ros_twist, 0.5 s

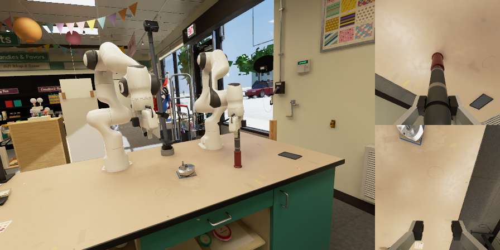R 521 -229 1050, 0 4 -100, 99 12 0, 42. L 461 285 954, 3 2 -100, -64 77 0, 32. Camera 1318 -375 1227, -91 38 -18, 40 91 -7

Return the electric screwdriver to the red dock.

right_twist: {linear: {x: 0.000, y: 0.000, z: 0.000}, angular: {x: 0.00, y: 0.00, z: 0.00}}
right_gripper: {position: 0.042}
left_twist: {linear: {x: 0.000, y: -0.001, z: -0.002}, angular: {x: 0.01, y: 0.00, z: 0.00}}
left_gripper: {position: 0.050}
